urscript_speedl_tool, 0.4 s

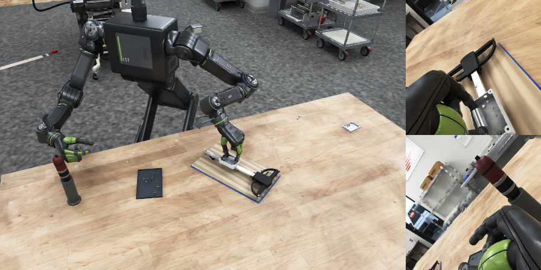R -412 766 894, 100 0 2, 2 0 -100, 16, tips 15 25 125, 15 69 125, 7 43 74, -10 40 66, -21 39 60. L 122 851 945, 7 100 -6, -79 9 60, 14, tips 16 -26 125, 15 -66 125, 6 -44 66, -10 -42 59, -22 -41 54. Base. Camera 907, 0 62 79, 100 -1 0

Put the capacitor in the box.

speedl(in_tool([0.000, 0.000, 0.000, 0.00, 0.00, 0.00]), a=5) # right
rq_move(213) # right
set_thumb([0.000, 0.000, 0.000]) # right
set_index([0.000, 0.000, 0.000]) # right
set_middle([0.000, 0.000, 0.000]) # right
set_ring([0.000, 0.000, 0.000]) # right
set_little([0.000, 0.000, 0.000]) # right
speedl(in_tool([-0.001, 0.001, 0.000, -0.03, -0.01, 0.00]), a=5) # left
rq_move(223) # left
set_thumb([0.001, 0.011, 0.003]) # left
set_index([-0.002, -0.013, 0.005]) # left
set_middle([0.000, 0.000, 0.000]) # left
set_ring([0.000, 0.000, 0.000]) # left
set_little([0.000, 0.000, 0.000]) # left
set_base([0.000, 0.000, 0.000])
